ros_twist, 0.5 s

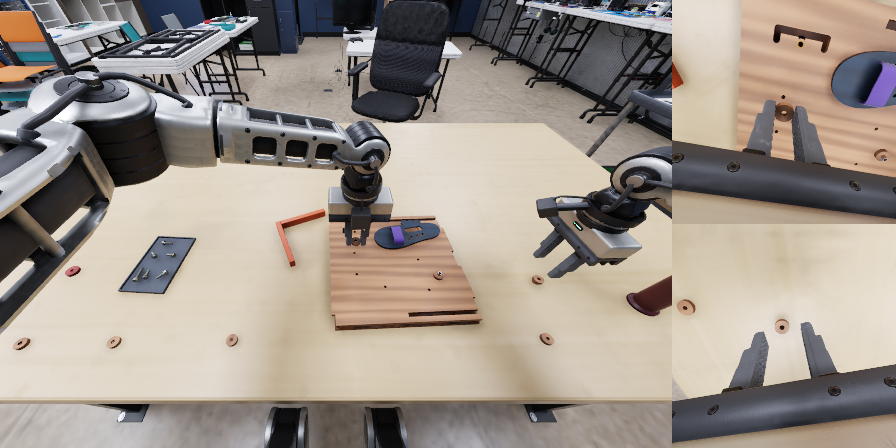R 384 -418 827, 1 0 -100, 100 4 1, 36. L 442 -43 831, 0 0 -100, 0 -100 0, 19. Base. Head 0 47. Camera 120 0 1220, 68 0 -73, 0 -100 0

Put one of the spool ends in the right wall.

right_twist: {linear: {x: -0.006, y: -0.018, z: -0.009}, angular: {x: 0.00, y: 0.00, z: 0.00}}
right_gripper: {position: 0.036}
left_twist: {linear: {x: 0.000, y: -0.001, z: 0.000}, angular: {x: 0.00, y: 0.00, z: 0.00}}
left_gripper: {position: 0.014}
cmd_vel: {linear: {x: 0.000, y: 0.000}, angular: {z: 0.000}}
head: {pan: 0.00, tilt: 0.00}
